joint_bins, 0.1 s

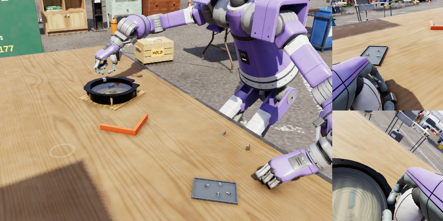R joints 88 59 -56 106 46 -68 46, 591 -269 81, 5 0 -100, 100 -3 5, 5, tips 17 33 106, 18 62 108, 7 43 74, -10 40 66. L joints 33 56 23 64 96 -83 -40, 419 512 0, -7 -47 -88, -98 21 -3, 11, tips 18 -29 107, 18 -65 107, 6 -43 74, -10 -40 66. Torso joints 331. Base. Camera 1008 910 531, -47 -76 -45, -85 52 2

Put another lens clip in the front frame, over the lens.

128 128 128 128 128 128 128 14 128 128 128 128 128 128 128 128 128 128 128 128 128 128 128 127 128 128 127 28 128 128 128 128 128 128 128 128 128 128 128 128 128 128 128 128
